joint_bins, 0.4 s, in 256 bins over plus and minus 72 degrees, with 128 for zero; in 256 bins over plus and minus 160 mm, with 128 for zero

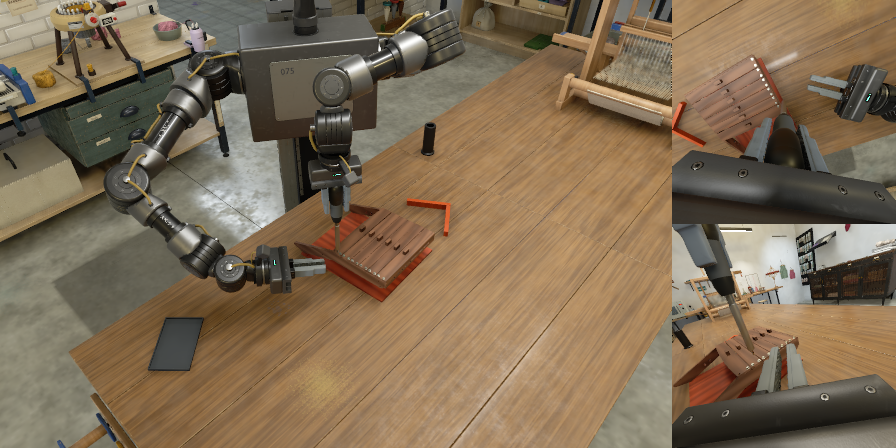R joints 68 38 -105 88 10 38 -115, 540 -55 133, 0 100 -8, 100 0 0, 10. L joints 119 -1 -108 95 -69 27 7, 481 -2 261, 0 0 -100, 0 -100 0, 35. Torso joints 695. Base. Camera 1377 -139 1008, -74 11 -66, 17 98 -3

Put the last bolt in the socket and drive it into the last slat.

128 128 128 128 128 128 128 23 128 129 132 142 130 124 142 57 127 128 128 128
